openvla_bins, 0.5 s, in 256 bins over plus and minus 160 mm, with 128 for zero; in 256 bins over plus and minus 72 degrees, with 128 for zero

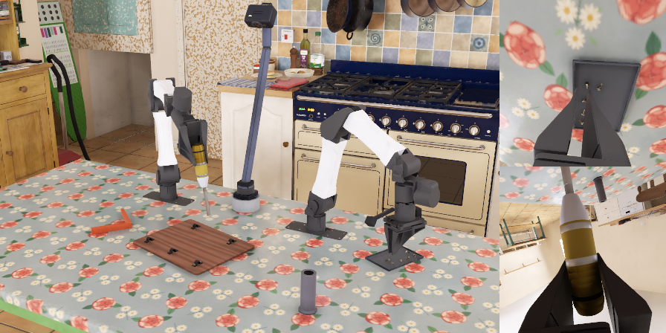R -148 -16 1819, 40 61 -68, 91 -21 35, 36. L 409 240 1747, 6 96 29, -41 -24 88, 12. Camera 1600, -1 -95 -32

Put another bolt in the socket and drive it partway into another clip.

128 128 128 128 128 128 89 135 146 141 129 120 125 42
